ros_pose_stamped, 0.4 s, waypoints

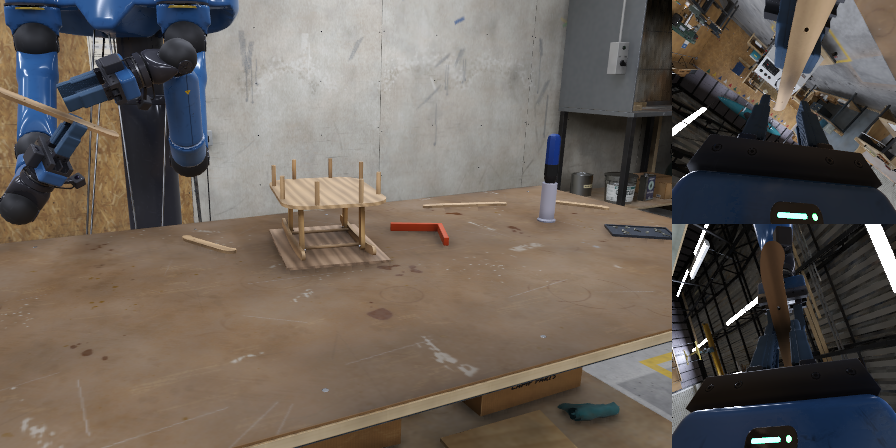R 585 154 295, 0 65 76, -65 -59 49, 20. L 617 166 353, 49 -81 -32, 64 59 -49, 38. Base. Camera 1684 775 406, -96 -9 -26, -9 100 0
right_pose: {position: {x: 0.5851, y: 0.1543, z: 0.2955}, orientation: {x: -0.120, y: 0.322, z: 0.882, w: 0.322}}
right_gripper: {position: 0.0203}
left_pose: {position: {x: 0.6174, y: 0.1656, z: 0.3531}, orientation: {x: 0.193, y: 0.791, z: -0.411, w: 0.411}}
left_gripper: {position: 0.0385}
base: {forward: 0.0000, left: 0.0000, turn_left: 0.000}

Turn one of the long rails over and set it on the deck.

right_pose: {position: {x: 0.5851, y: 0.1543, z: 0.2956}, orientation: {x: -0.120, y: 0.322, z: 0.882, w: 0.322}}
right_gripper: {position: 0.0004}
left_pose: {position: {x: 0.6157, y: 0.1610, z: 0.3436}, orientation: {x: 0.192, y: 0.791, z: -0.411, w: 0.411}}
base: {forward: -0.0002, left: 0.0000, turn_left: 0.001}
